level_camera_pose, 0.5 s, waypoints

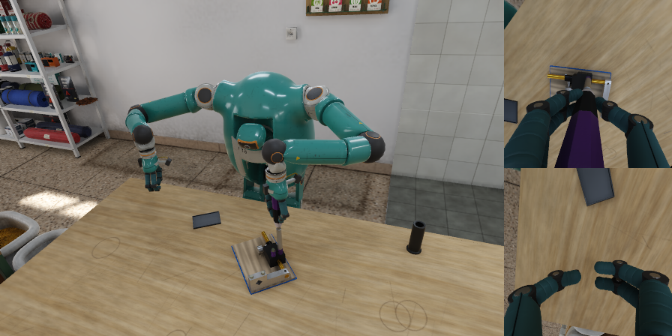R -444 746 1105, 0 100 0, -5 0 -100, 17, tips 0 -18 130, 12 16 130, -12 16 130. L 24 694 818, 1 100 2, 38 1 -93, 16, tips 0 16 145, 12 -15 146, -12 -19 146. Base. Camera 906, -5 53 85, 100 9 0
R389686526500600500495500400017t500500500i500500500m500500500 L506673455501600502538501407016t500500500i500500500m500500500 B500500500

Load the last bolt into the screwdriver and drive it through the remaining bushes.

L502666453500600502538502407001t500471485i500524488m500524490
